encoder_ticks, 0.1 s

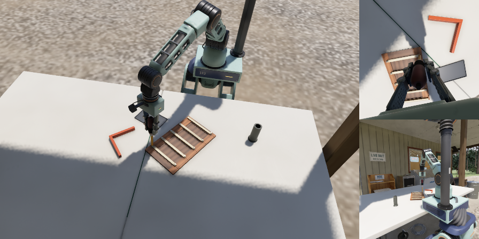R joints 12 42 -18 73 13 65 -2, 583 -237 149, 3 -1 -100, -50 -87 0, 30. Torso joints 279. Base. Camera 1290 -49 1035, -66 -6 -75, -15 99 5
2189,2530,1842,2882,2199,2788,2030,30,279,0,0,2048

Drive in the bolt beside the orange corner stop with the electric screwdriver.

2189,2535,1843,2884,2200,2784,2030,1,279,0,0,2048
